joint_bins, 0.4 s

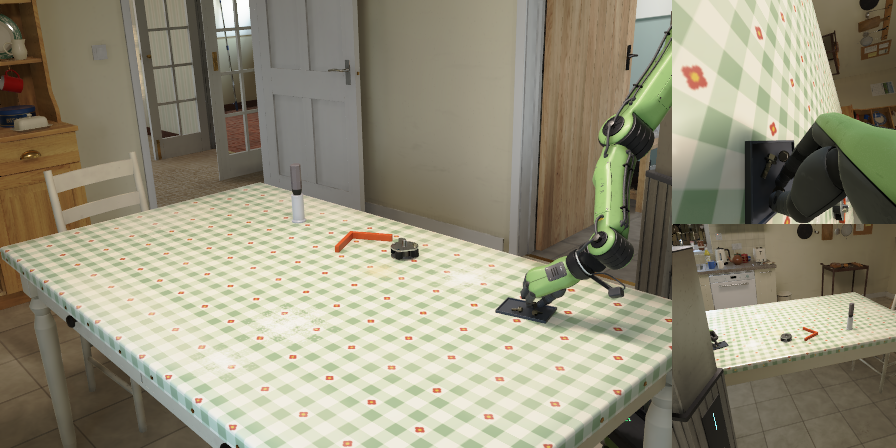R joints -4 39 46 -77 73, 130 -613 18, -62 7 -78, -12 -99 0, 0, tips 15 35 124, 16 56 125, 7 43 70, -10 40 62. Torso joints 844. Base. Camera 1371 -1332 686, -93 21 -32, 23 97 -5

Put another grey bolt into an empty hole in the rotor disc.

127 130 133 121 126 0 128 128 128 128 128 128 128 129 127 128 129 127 128 128 128 128
